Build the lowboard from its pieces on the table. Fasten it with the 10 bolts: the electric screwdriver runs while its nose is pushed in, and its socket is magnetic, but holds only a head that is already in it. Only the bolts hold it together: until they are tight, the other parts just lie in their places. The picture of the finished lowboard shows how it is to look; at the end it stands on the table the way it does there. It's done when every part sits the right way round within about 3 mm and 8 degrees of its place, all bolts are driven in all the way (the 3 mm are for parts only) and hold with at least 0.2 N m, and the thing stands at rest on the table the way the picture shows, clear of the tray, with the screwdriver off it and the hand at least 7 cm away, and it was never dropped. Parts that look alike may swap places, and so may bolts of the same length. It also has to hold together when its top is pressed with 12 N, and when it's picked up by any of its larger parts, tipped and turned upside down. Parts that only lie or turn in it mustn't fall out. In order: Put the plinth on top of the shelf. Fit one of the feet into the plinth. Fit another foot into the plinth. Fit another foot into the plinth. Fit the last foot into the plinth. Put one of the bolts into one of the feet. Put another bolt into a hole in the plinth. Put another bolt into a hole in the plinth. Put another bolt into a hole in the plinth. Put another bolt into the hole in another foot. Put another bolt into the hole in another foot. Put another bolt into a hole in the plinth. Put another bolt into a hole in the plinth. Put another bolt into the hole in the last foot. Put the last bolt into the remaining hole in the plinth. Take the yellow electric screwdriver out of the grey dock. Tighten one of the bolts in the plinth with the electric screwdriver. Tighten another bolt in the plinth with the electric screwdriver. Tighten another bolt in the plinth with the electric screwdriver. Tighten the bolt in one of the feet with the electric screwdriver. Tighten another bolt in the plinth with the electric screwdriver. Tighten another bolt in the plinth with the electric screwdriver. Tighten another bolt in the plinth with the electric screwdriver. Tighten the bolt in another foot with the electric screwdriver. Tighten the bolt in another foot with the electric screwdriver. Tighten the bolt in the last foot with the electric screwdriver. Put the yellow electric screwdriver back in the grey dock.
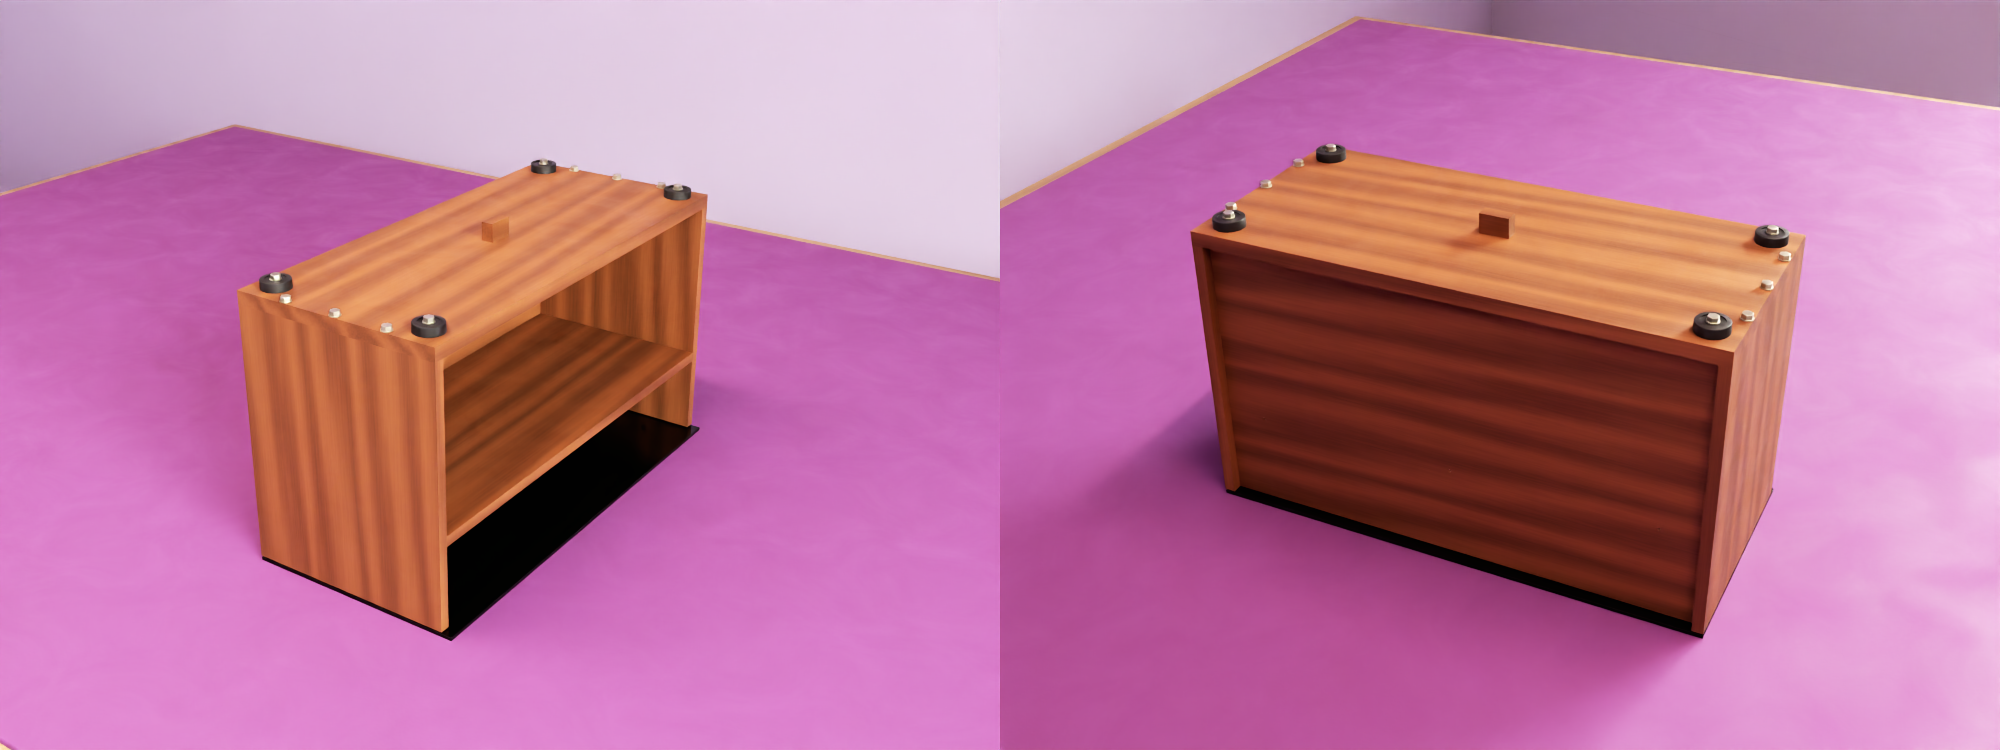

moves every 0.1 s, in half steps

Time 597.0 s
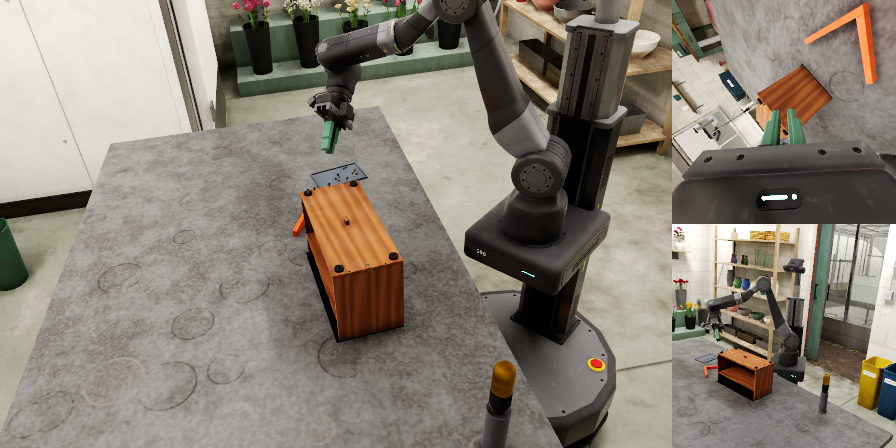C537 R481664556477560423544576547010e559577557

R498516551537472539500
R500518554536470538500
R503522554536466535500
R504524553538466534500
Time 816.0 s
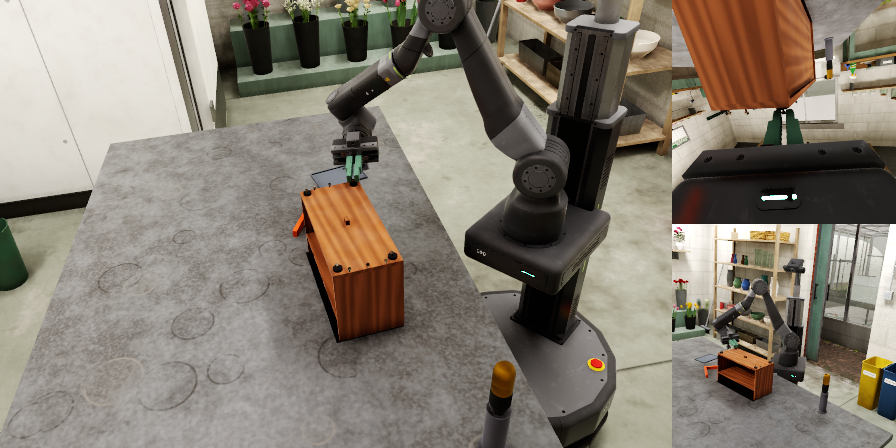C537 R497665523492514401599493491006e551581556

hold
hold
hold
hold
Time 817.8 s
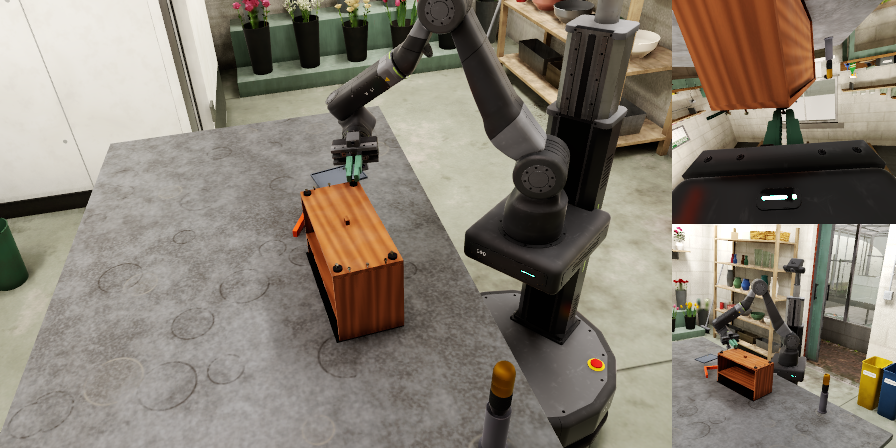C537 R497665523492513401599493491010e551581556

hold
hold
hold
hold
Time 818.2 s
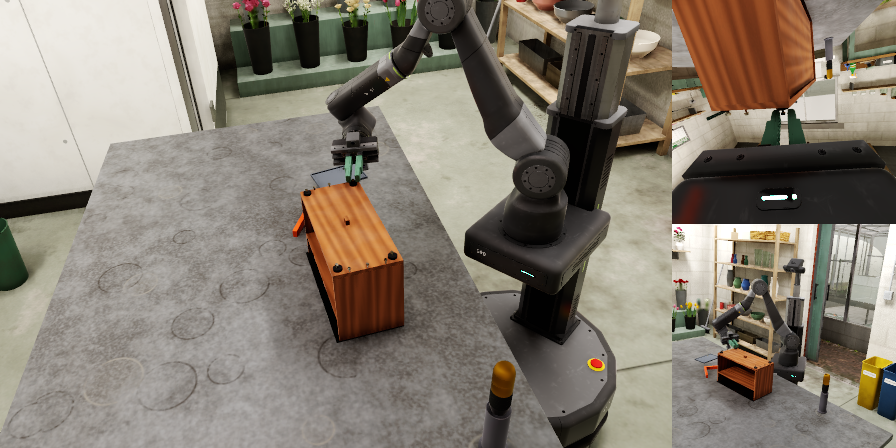C537 R497665523492513401599493491010e551581556

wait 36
R503496500
R503486503
R502476506
R501474507
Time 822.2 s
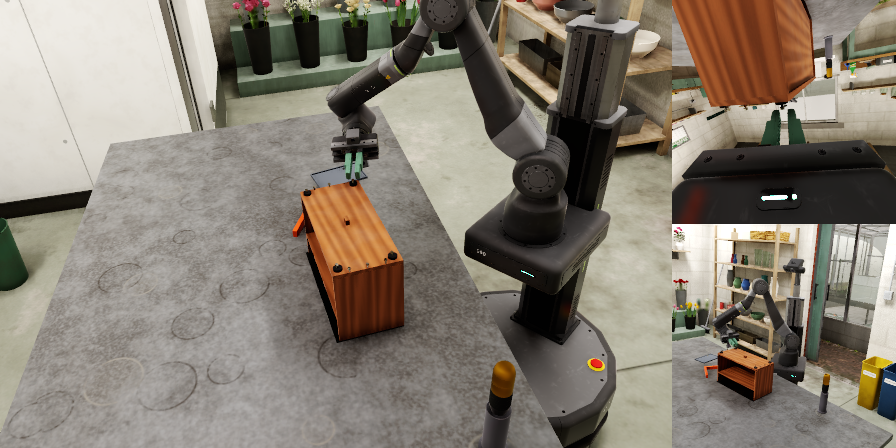C537 R497663524492513401599493491010e553580556

R500476510503500500500
R499484514509500498500
R498492523516500497500
R497496538526500494500
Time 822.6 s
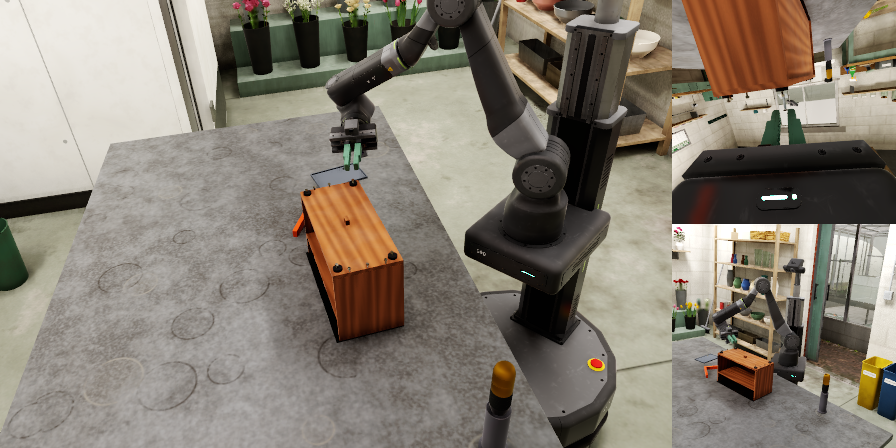C537 R496660527492520402599492490010e556578555

R496498555539500491500
R494502569548500487500
R490506580555502481500
R487512588556506480500
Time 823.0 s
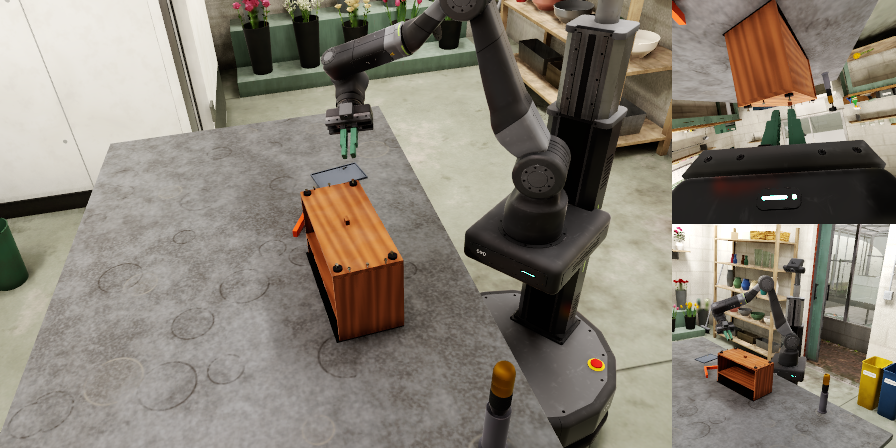C537 R495660540494546411598488487010e562574553

R486520591555510479500
R490526593555512476500
R492530594555514476500
R492534592554514474500
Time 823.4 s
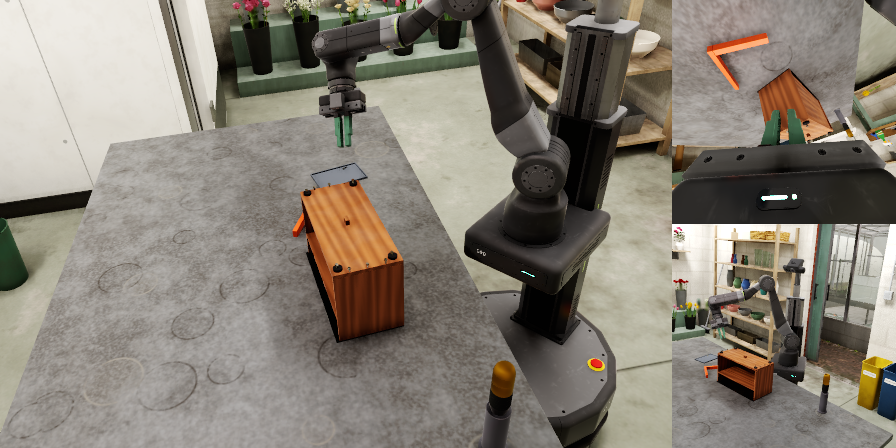C537 R492665562499580440593479471010e562574552

R492540589552514476500
R494544588552514476500
R498544587554514474500
R502548586555514476500
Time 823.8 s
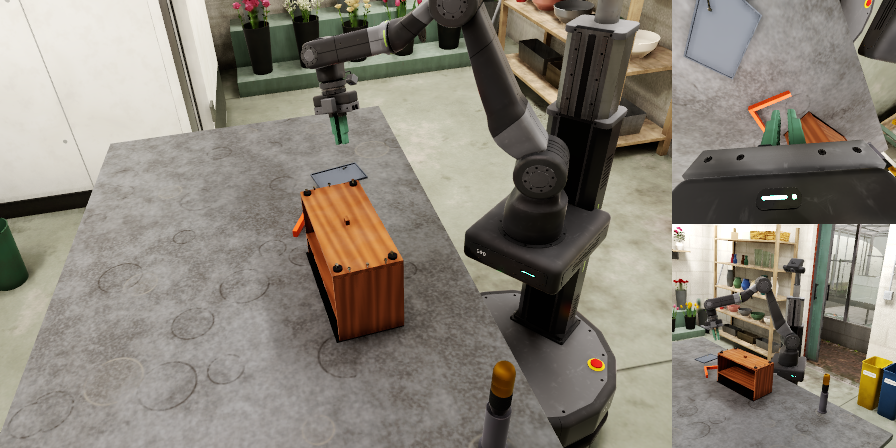C537 R490673581511596473585477453010e555578553

R503554583555512476500
R500556580555510476500
R497558579555506476500
R499562578556502477500
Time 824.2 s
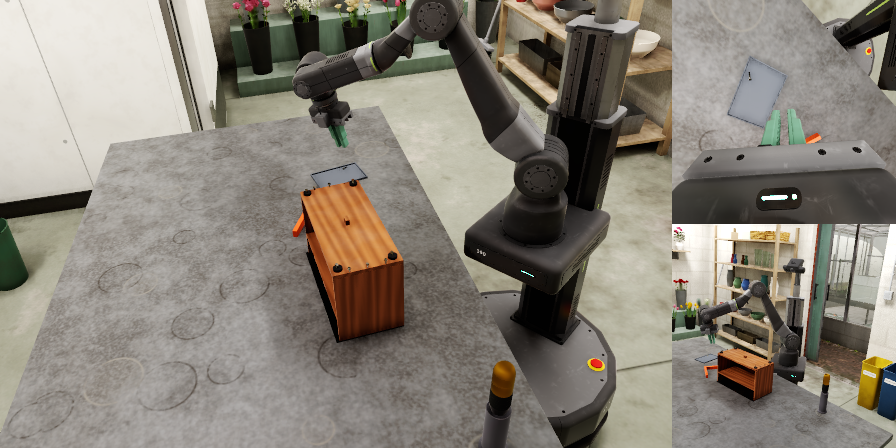C537 R490684599527596510577484439010e545585553

R502568576556498477500
R501572571556494477500
R499572562550490480500
R499568547541488484500
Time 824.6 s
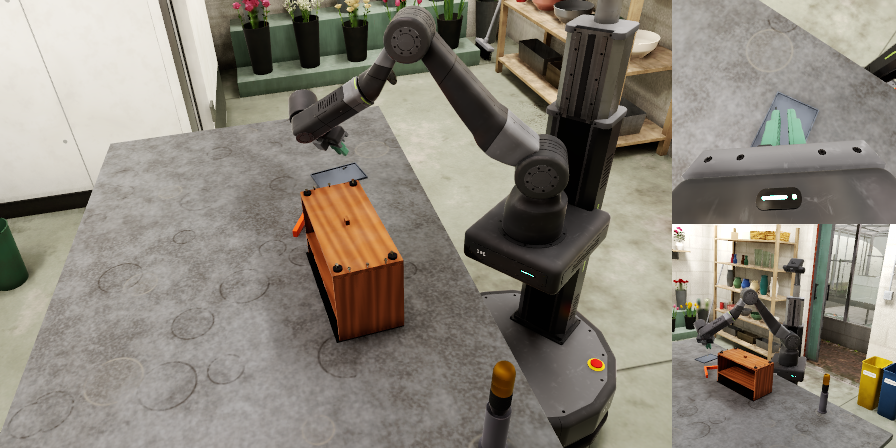C537 R489699614540580545578496437010e531597555

R501556530530490489500
R502544512516494495500
R501532502
hold
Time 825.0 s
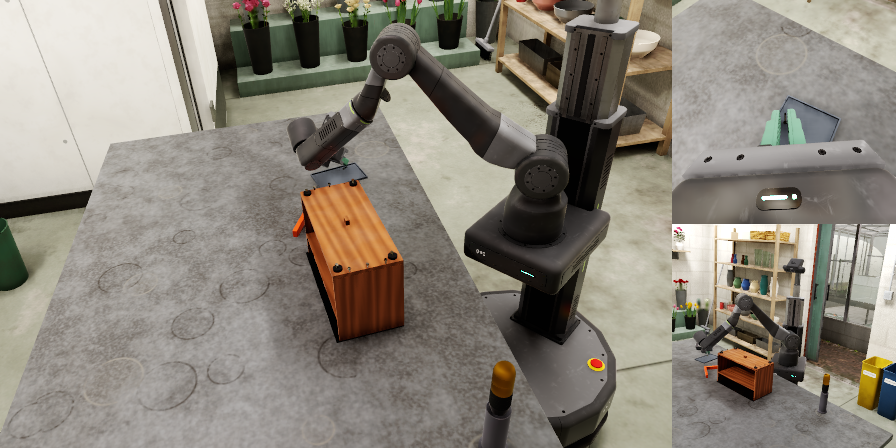C537 R489708618541571557580501441010e524605556

hold
hold
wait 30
R503500500
R503506503
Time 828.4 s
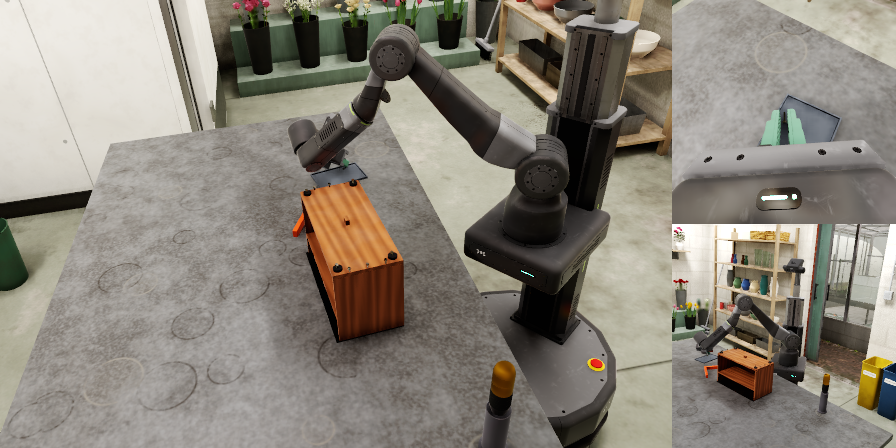C537 R489709618541571557581501441010e524605556

R503510503
R504512502
R503510500
R503510500
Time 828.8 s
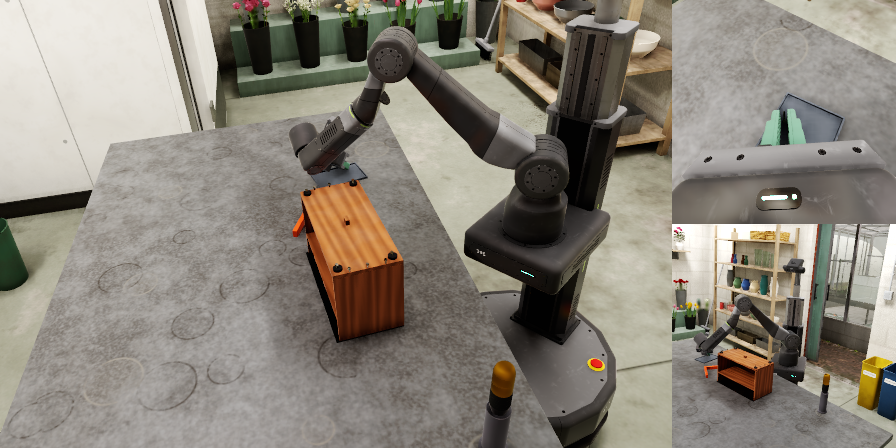C537 R489712619541571557581501441010e523606556

R502508499
hold
R502504499500500500490
hold
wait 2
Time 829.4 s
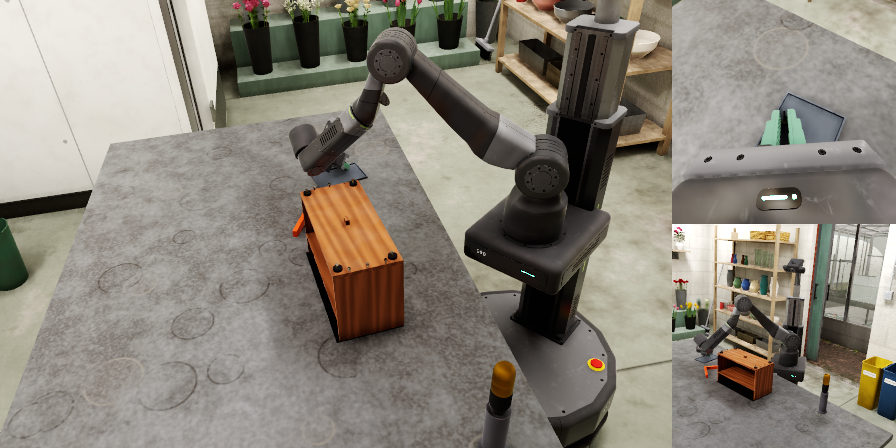C537 R489712619542570558581501441010e523607557

hold
hold
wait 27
R502496499
R502486499
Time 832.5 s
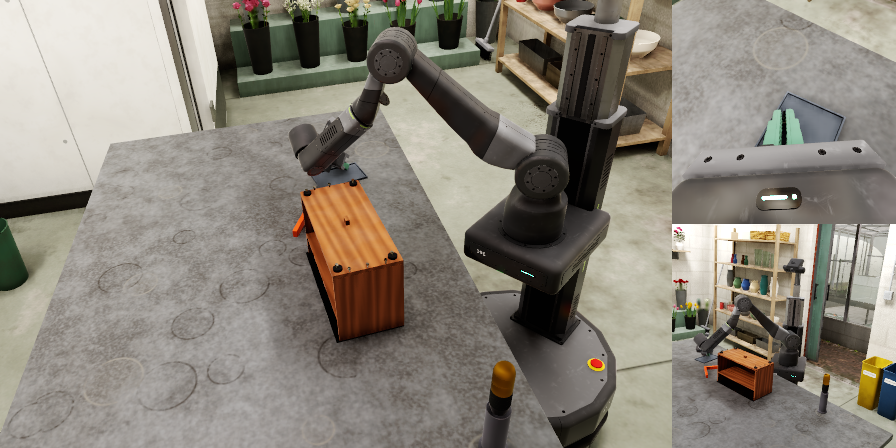C537 R489712619542570558581501441006e523607556

R503476500
R503474500
R502476496498500501500
R502478490494502502500
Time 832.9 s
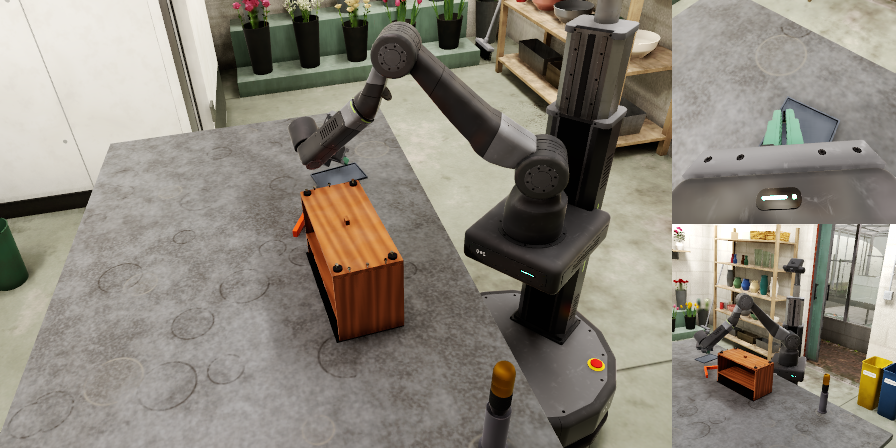C537 R489707618541571557581501441006e525604556

R502468480488502504500
R502452470482500507500
R502434458475500507500
R501422448468498511500
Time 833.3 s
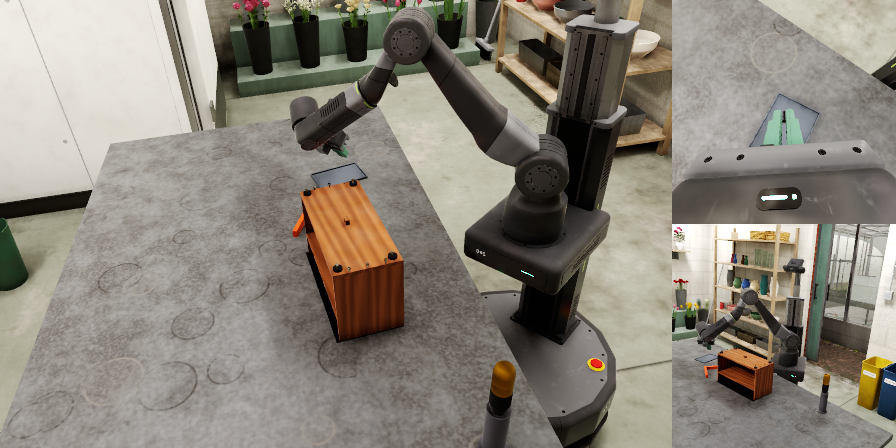C537 R490696611537581545581496441006e532595553

R499420439463494512500
R500422430462490513500
R499428423460486514500
R502430416460484514500
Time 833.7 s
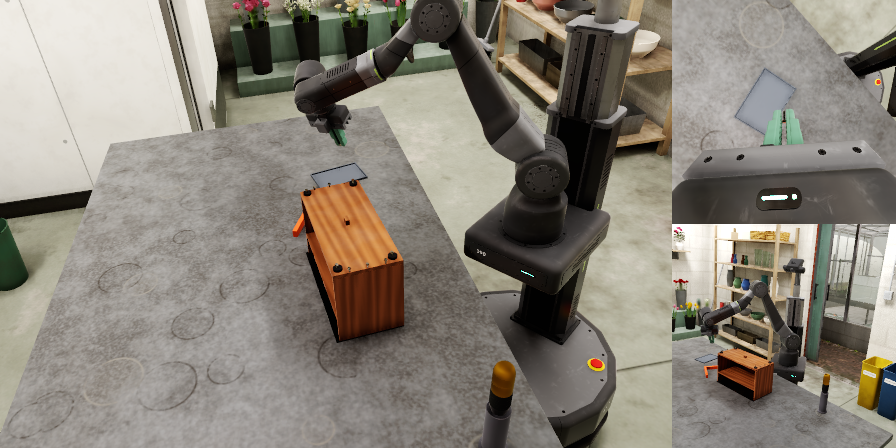C537 R489682598527592527585490449006e546583548

R501434409460482514500
R500440405459478516500
R499446400457474514500
R499448398457472514500
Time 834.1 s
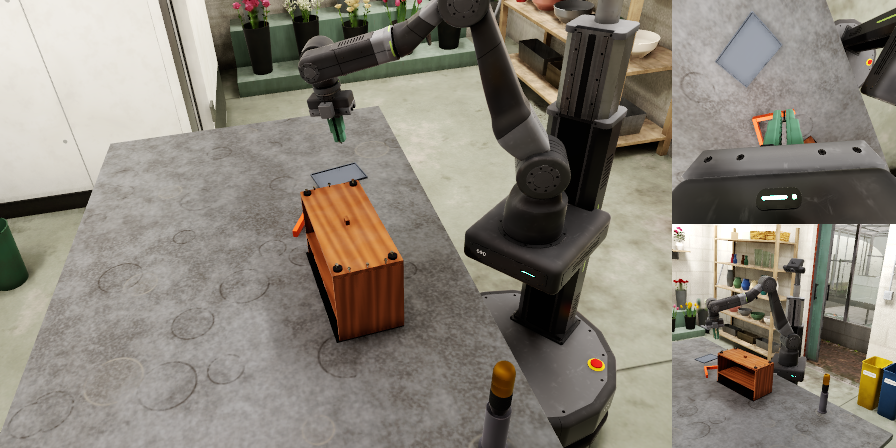C537 R489668576514599499594487470006e558575544

R498454393457470514500
R497458389457468514500
R496468387458466511500
R500478389458466511500
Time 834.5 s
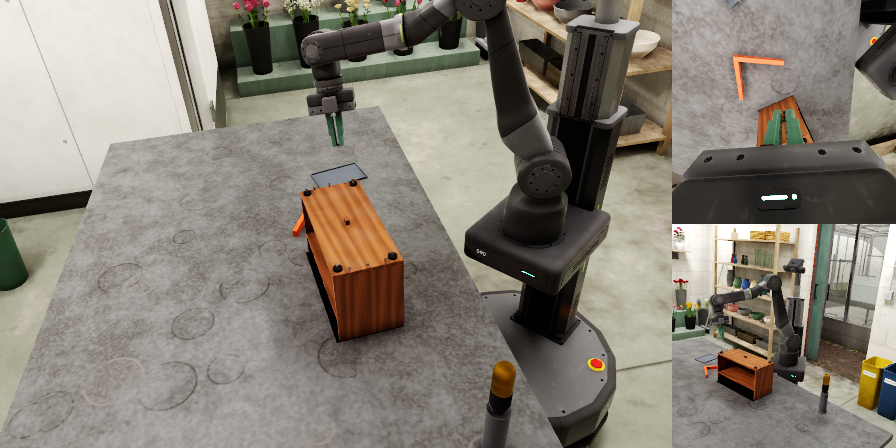C537 R488660553508596472600491497006e565571540

R503492387456466510500
R508500386455466508500
R509510400458470506500
R509518423467478504500
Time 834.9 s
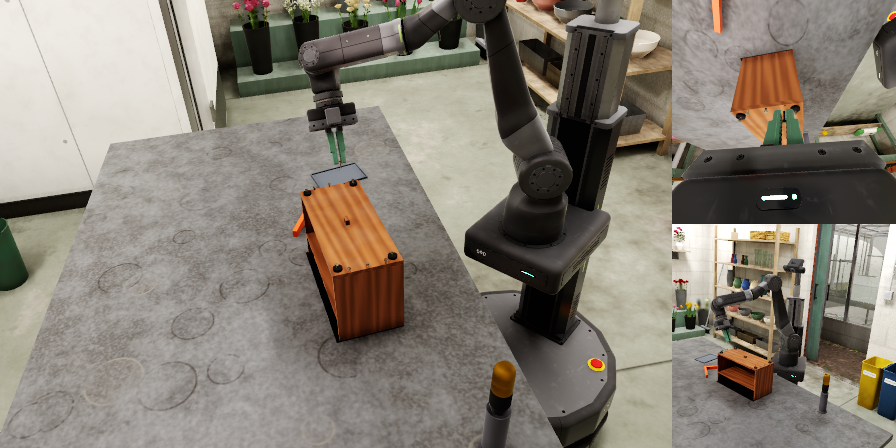C537 R490661531512584447598499521006e564572538

R507524455478486502500
R506526482490494500500
R506520498
hold
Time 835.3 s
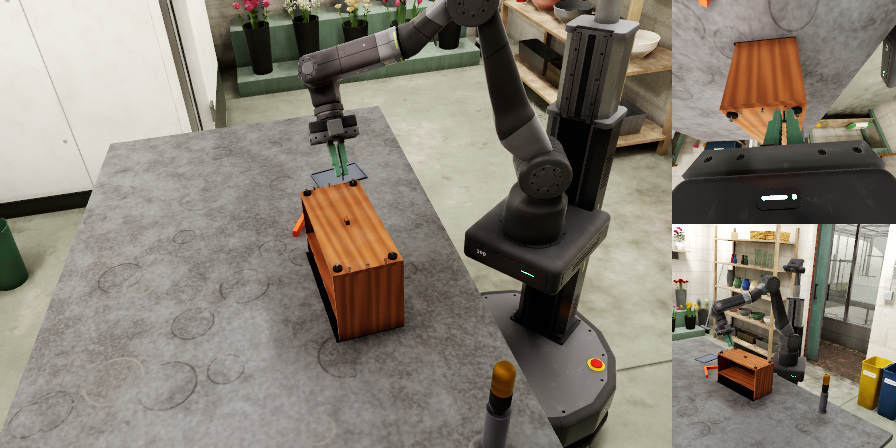C537 R491665527514580442597501525006e561573538

hold
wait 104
R502500499
R503504497
R505508496
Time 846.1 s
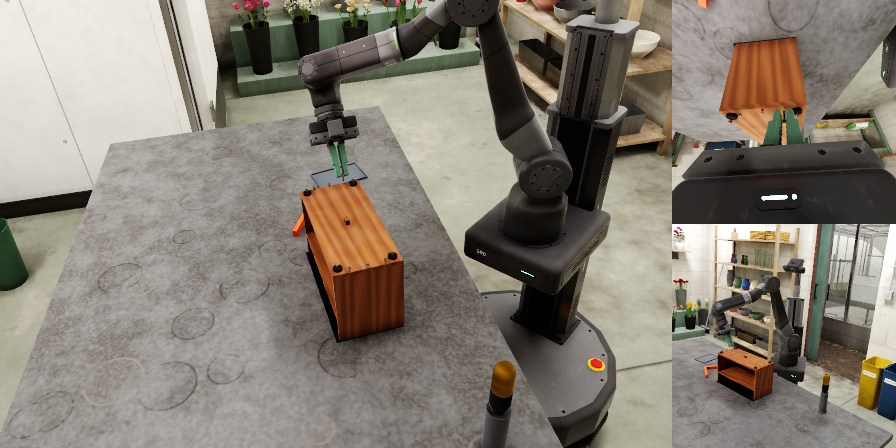C537 R491666527514581442597501525006e561573538

R506508498
R504506499
R502504499
hold
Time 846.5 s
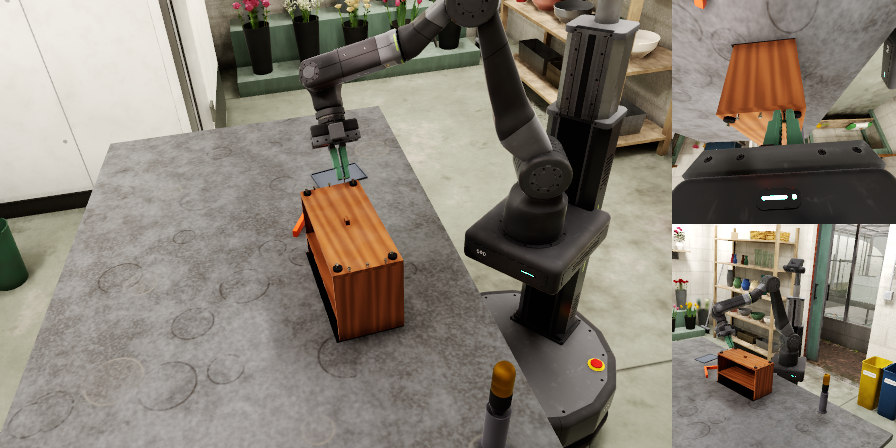C537 R491668527514580442597501525006e560573538

hold
hold
hold
hold
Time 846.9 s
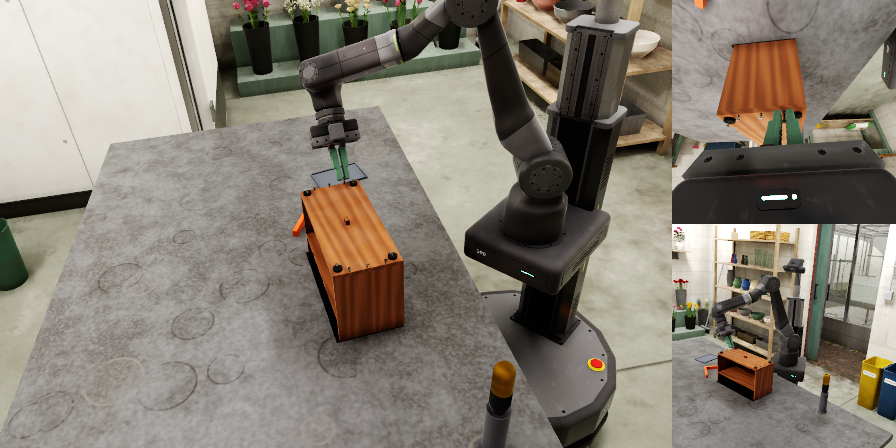C537 R491668527514581442597501525006e560573538

hold
hold
hold
hold
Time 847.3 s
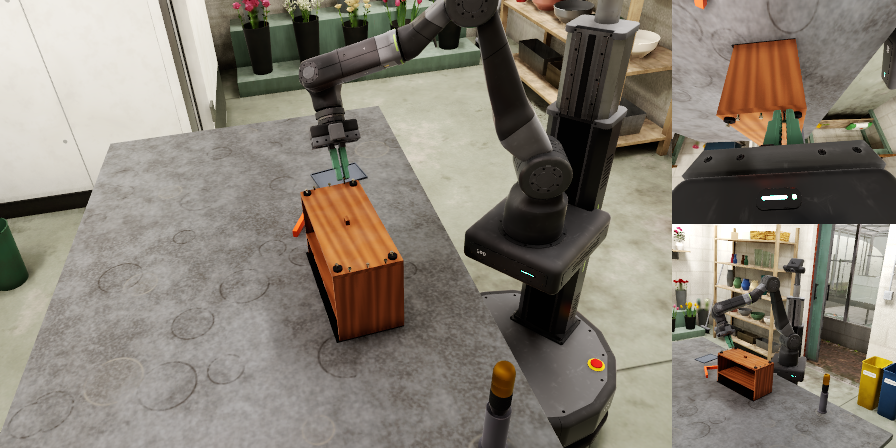C537 R491668527514581442597501525006e560573538

hold
hold
hold
hold
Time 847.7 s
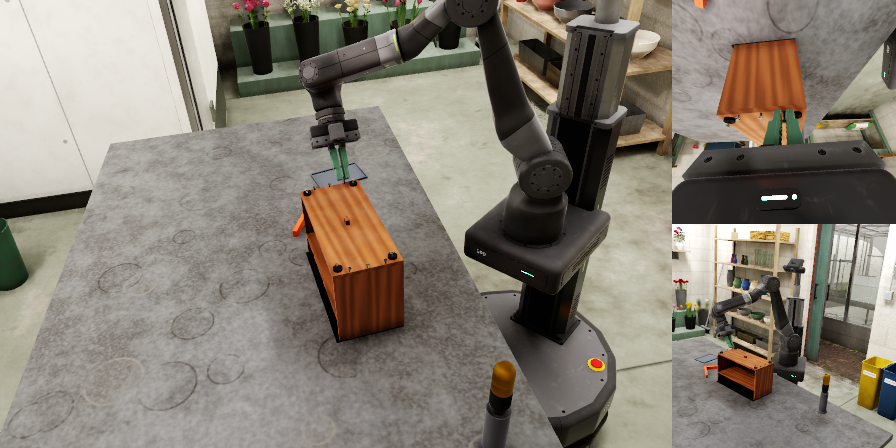C537 R491668527514581442597501525006e560573538

hold
hold
hold
R502500499
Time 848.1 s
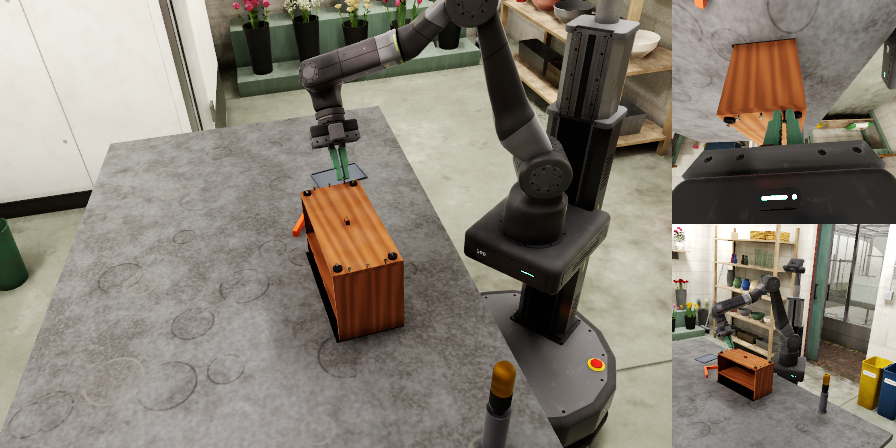C537 R491668527514581442597501525006e560573538

R503502500
R503506500
R500508500
R500506500500500500514
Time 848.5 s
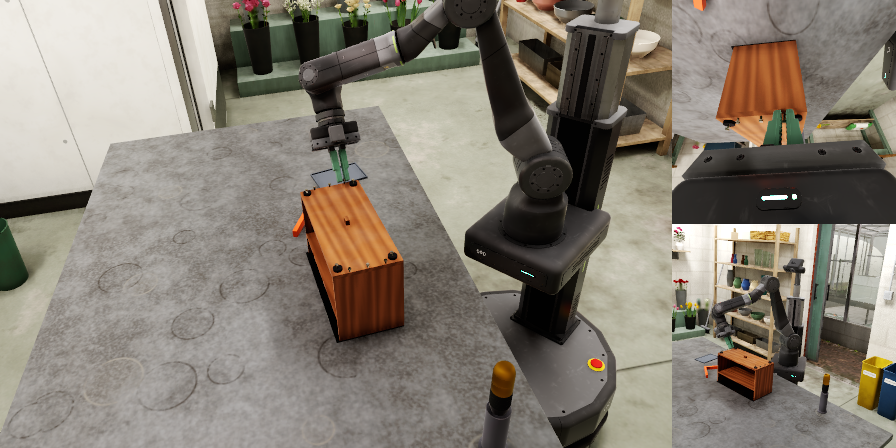C537 R491669527515580442597501525006e560574538

R502502499500500500504
hold
hold
hold
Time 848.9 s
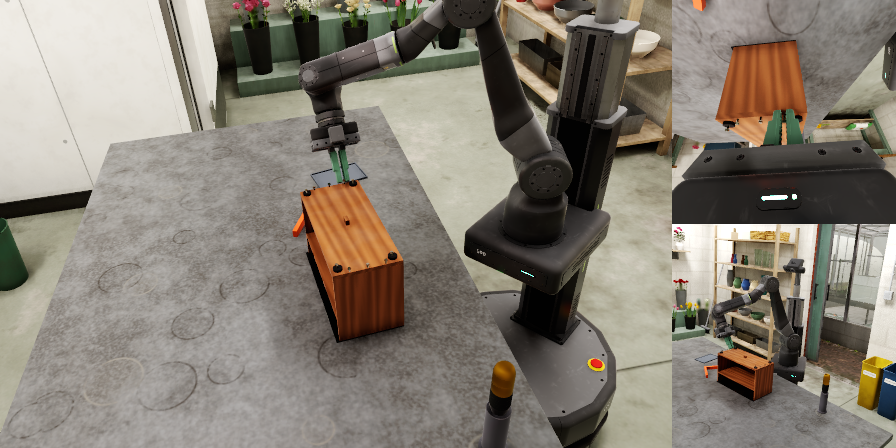C537 R491669527515580442597501525009e559574538

hold
hold
hold
hold
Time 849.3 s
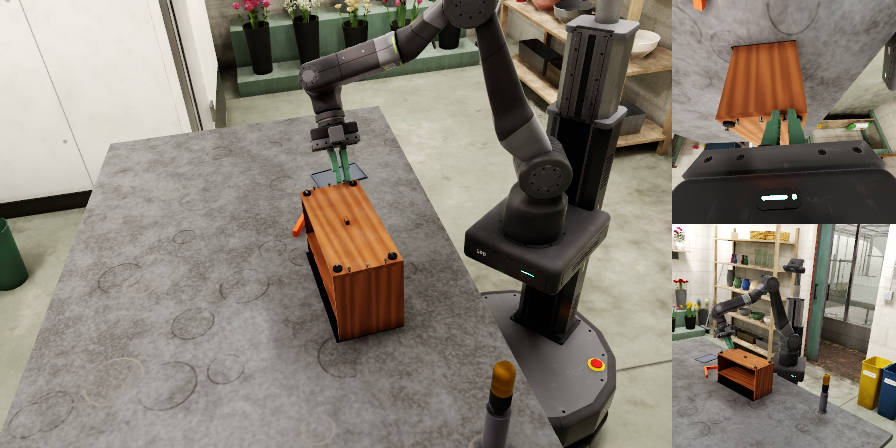C537 R491669527515580442597501525010e559574538

hold
hold
hold
hold
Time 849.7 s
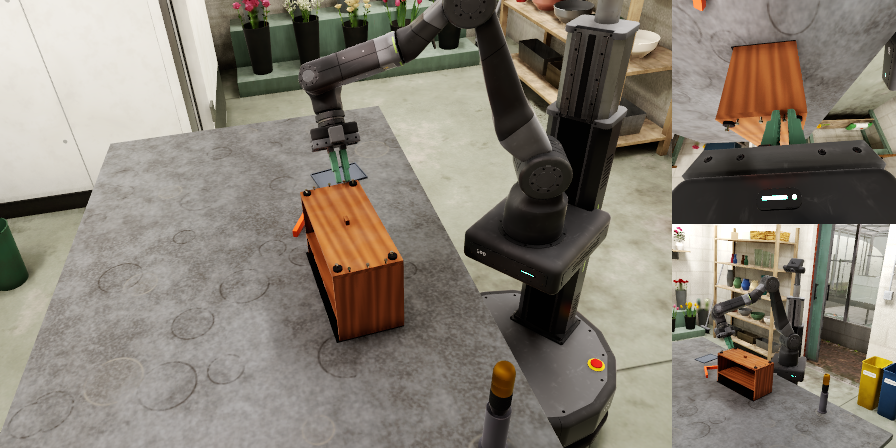C537 R491669527515580442597501525010e559574538

hold
hold
hold
hold
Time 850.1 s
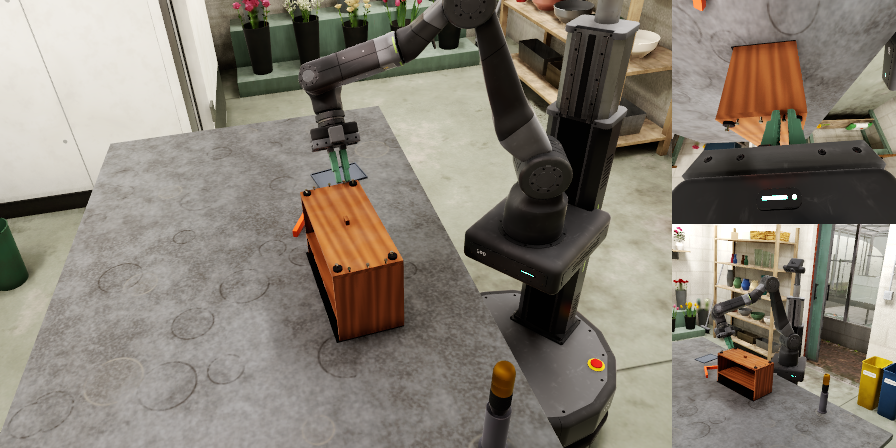C537 R491669527515580442597501525010e559574538

hold
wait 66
R501492502
R501482504
R499474506
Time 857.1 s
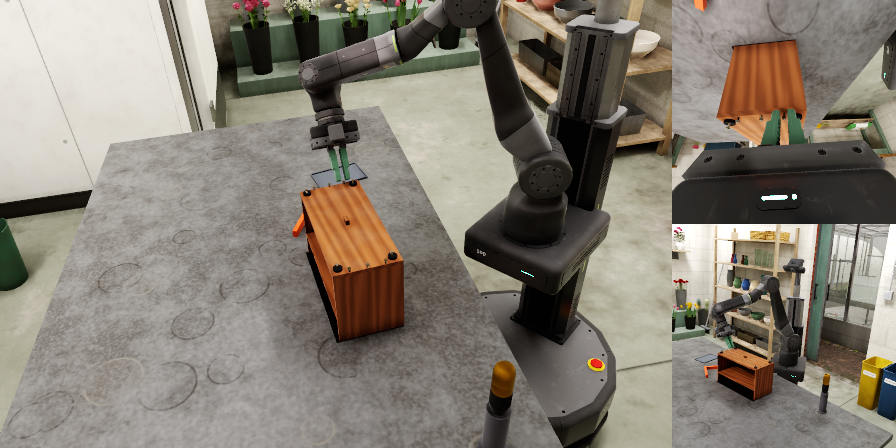C537 R491668527515580442597501525010e560574539

R501474504500500500540
R503480497501498502540
R508484488503494503540
R514480470504488505540
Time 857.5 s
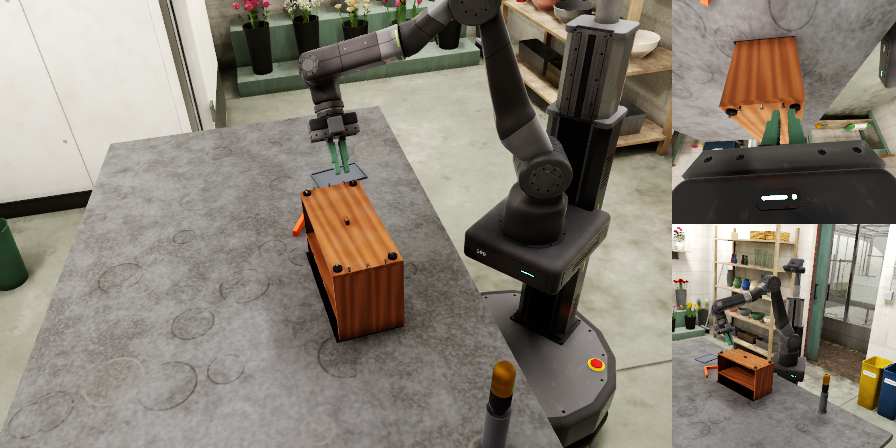C537 R491663527515581443596501527010e562572538

R521470452505482506540
R530466435509476508540
R538466420510472510540
R543468411510468510536
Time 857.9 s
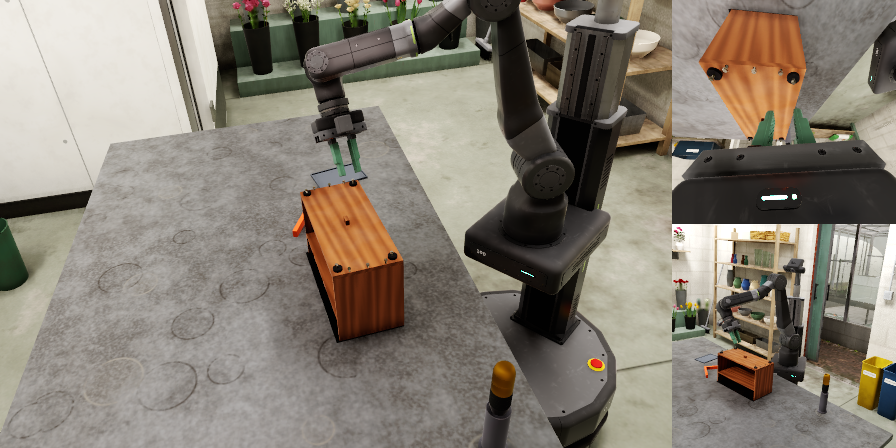C537 R497657514519585451590505543038e570569532

R543468411508466509500
R543474411508466509500
R546480411508466509500
R548482410508464509500
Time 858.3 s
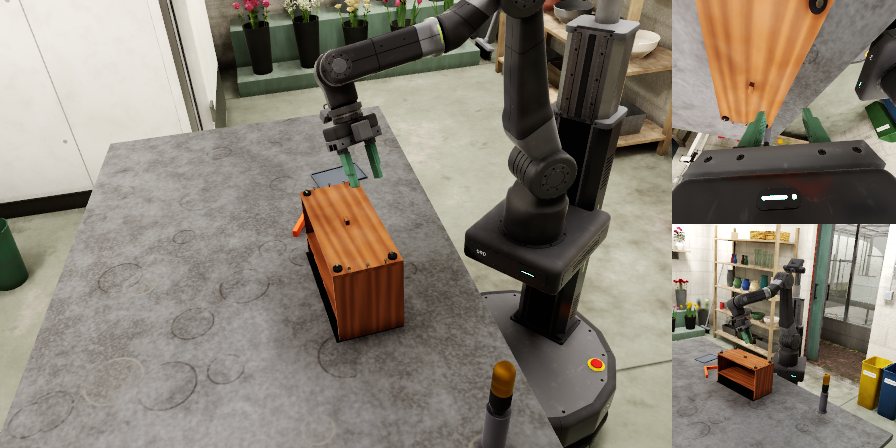C537 R506652495524590462576507564052e579567526

R546484414508464509500
R542484412508466509500
R537484409506466508500
R537488406505466509500
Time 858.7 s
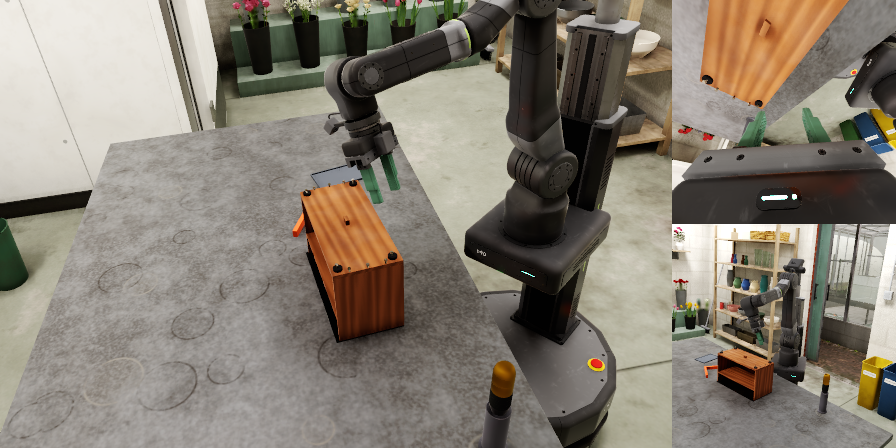C537 R515648475526593474556507582052e583566520

R537492406505466509500
R541492405505466509500
R541494405505468509500
R539496409503470510500
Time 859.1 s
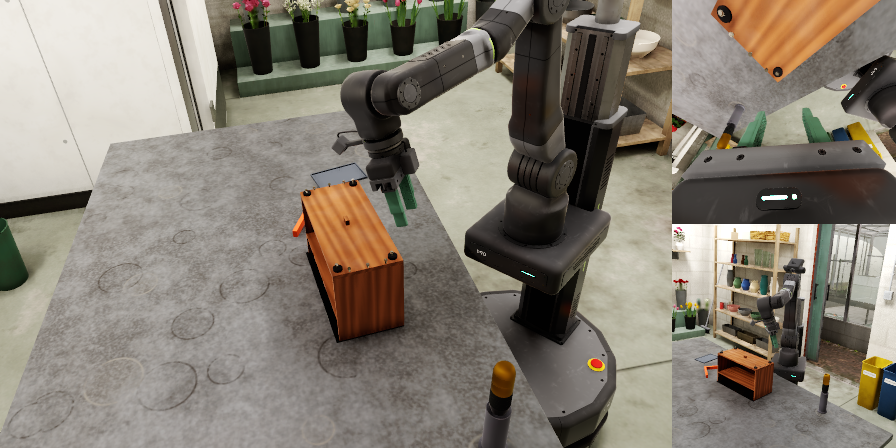C537 R523647455524596485534506594052e584567512

R535498413503470510500
R532498409503470510500
R532500407503472510500
R537502409502474512500
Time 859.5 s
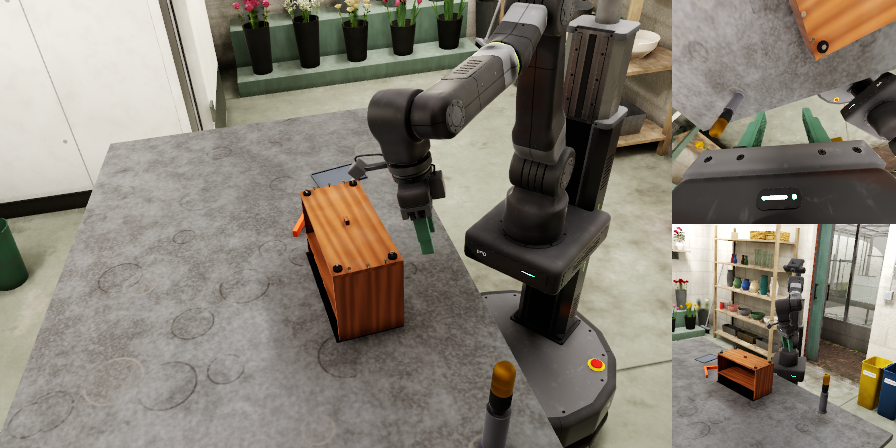C537 R530647435519598493512505599052e584570502

R541508410502474512500
R541510410500476510500
R538510410500478510500
R537510409499478511500
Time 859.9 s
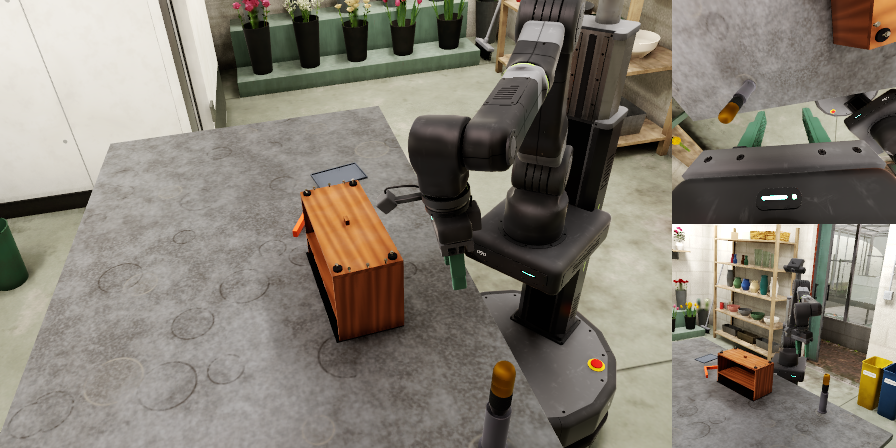C537 R538648415512599497494503600052e585574490

R538514407499478511500
R537518406500480513500
R536524404499482511500
R531528411500484510500
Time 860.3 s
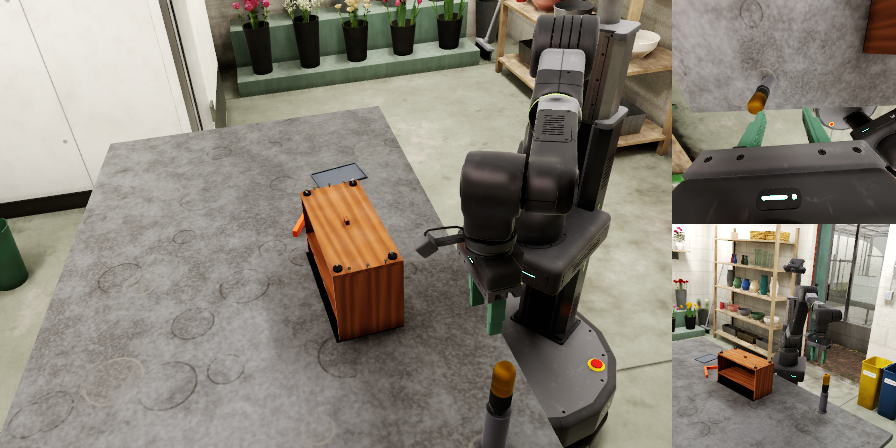C537 R546652394504600499478502598052e587582476

R524528424499488508500
R517526451499492506500
R508522478498496504500
R502512496498498501500
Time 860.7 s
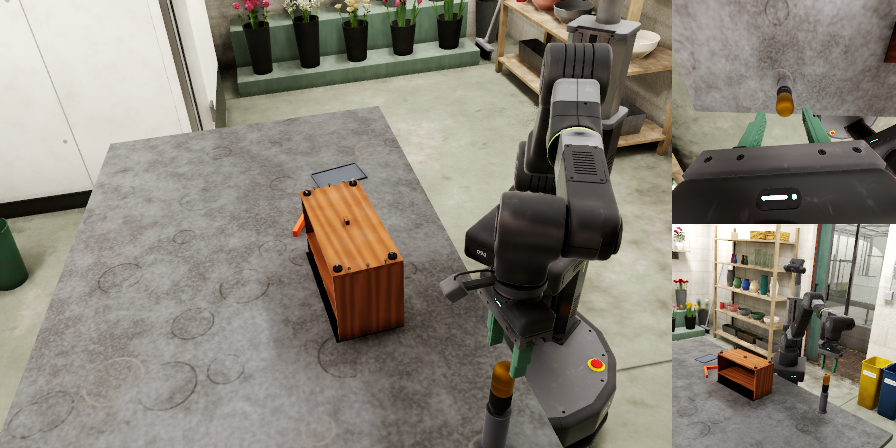C537 R549659382499600500472500596052e589588466

R500502500
hold
hold
hold
R501498504
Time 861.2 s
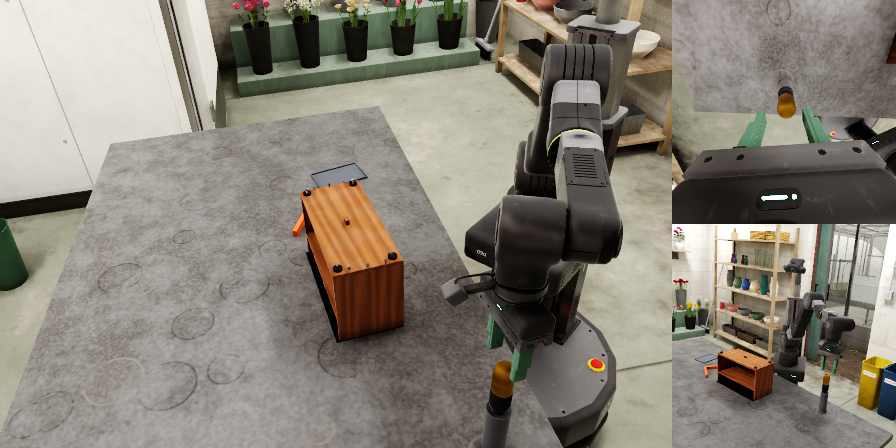C537 R549659382499600499471500596052e589589466

hold
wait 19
R500500503
R503508507
R504520512
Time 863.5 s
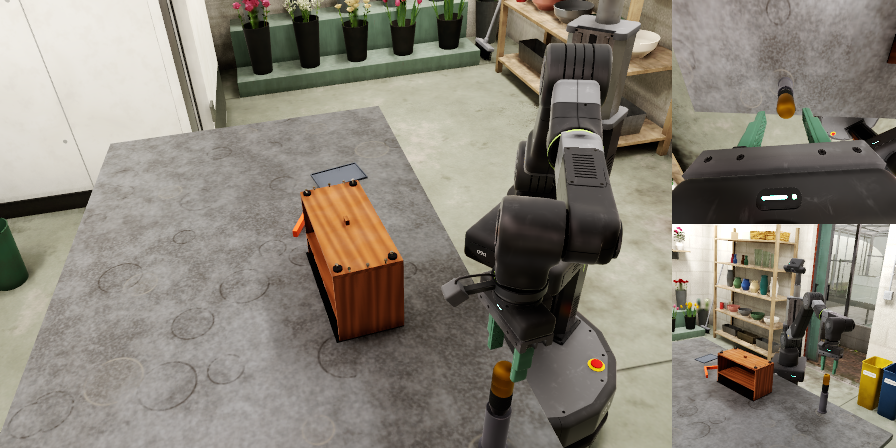C537 R550660383499600499471501596052e589588466

R504534512
R503544507
R503552503
R500552503
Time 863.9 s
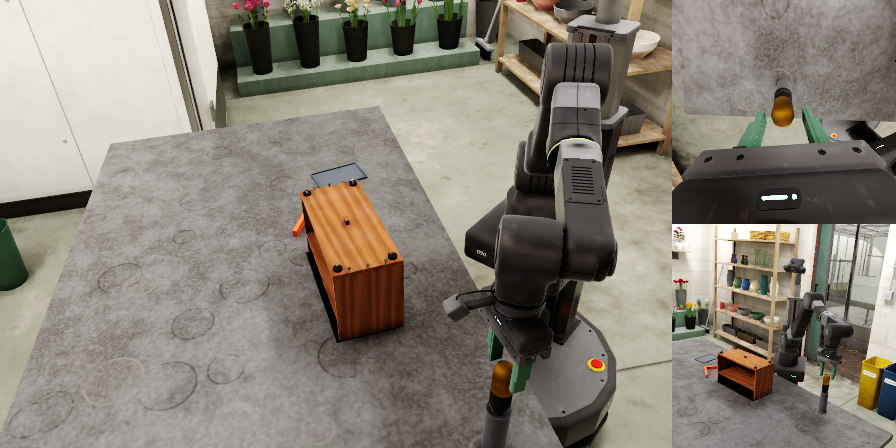C537 R551669384499600499471500596052e589589466

R498552501
R498548501
R500538500
R501522502
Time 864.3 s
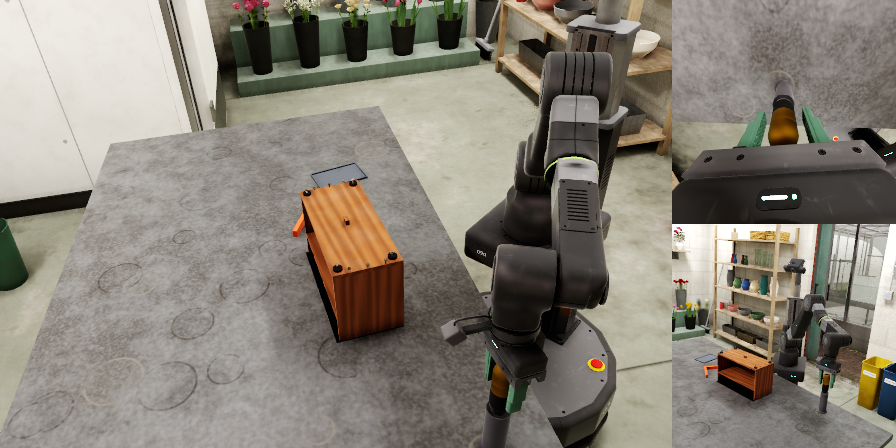C537 R550679383499600499471500596052e588591463

R501510504
hold
hold
R498496501500500500460
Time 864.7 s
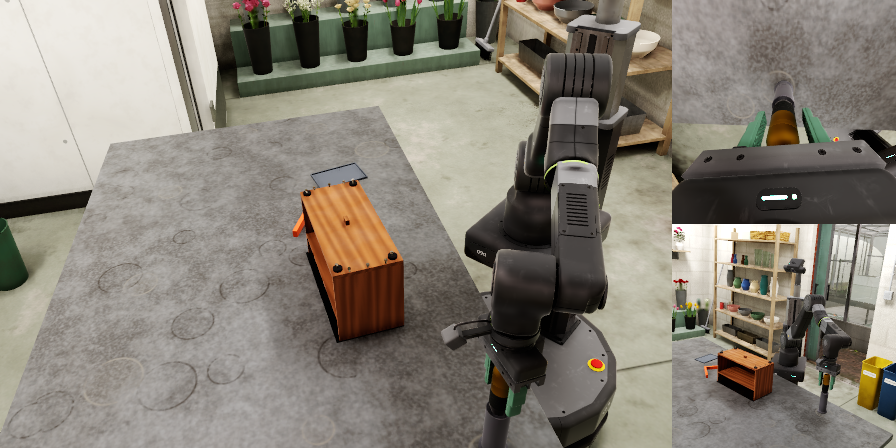C537 R550681384499600499471500596052e588591463

R500496500500500500460
R500498503500500500460
hold
R500498503500500500463
